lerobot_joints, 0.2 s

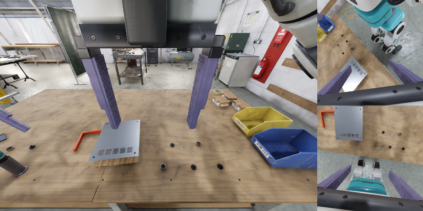R joints 118 6 -64 89 -59 116 -83, 304 9 418, 0 0 -100, 0 -100 0, 128. L joints 63 99 -33 108 -43 105 -100, 285 363 340, 0 -54 -84, -80 50 -32, 128. Torso joints 320. Base. Head 0 34. Camera 159 0 548, 83 0 -56, 0 -100 0
{"right_j1.pos": 118.1, "right_j2.pos": 6.0, "right_j3.pos": -64.4, "right_j4.pos": 89.3, "right_j5.pos": -59.1, "right_j6.pos": 115.6, "right_j7.pos": -83.0, "right_grip.pos": 100, "left_j1.pos": 63.2, "left_j2.pos": 99.1, "left_j3.pos": -33.2, "left_j4.pos": 108.1, "left_j5.pos": -42.9, "left_j6.pos": 105.4, "left_j7.pos": -100.1, "left_grip.pos": 100, "t1.pos": 320.1, "forward.pos": 0.0, "left.pos": 0.0, "turn_left.pos": 0.0, "pan.pos": 0.0, "tilt.pos": 34.0}

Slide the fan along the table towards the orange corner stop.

{"right_j1.pos": 118.3, "right_j2.pos": 6.0, "right_j3.pos": -64.4, "right_j4.pos": 89.1, "right_j5.pos": -59.0, "right_j6.pos": 115.7, "right_j7.pos": -83.0, "right_grip.pos": 100, "left_j1.pos": 66.9, "left_j2.pos": 94.9, "left_j3.pos": -37.6, "left_j4.pos": 108.4, "left_j5.pos": -43.0, "left_j6.pos": 105.2, "left_j7.pos": -93.9, "left_grip.pos": 100, "t1.pos": 318.9, "forward.pos": 0.0, "left.pos": 0.0, "turn_left.pos": 0.0, "pan.pos": 0.0, "tilt.pos": 34.0}
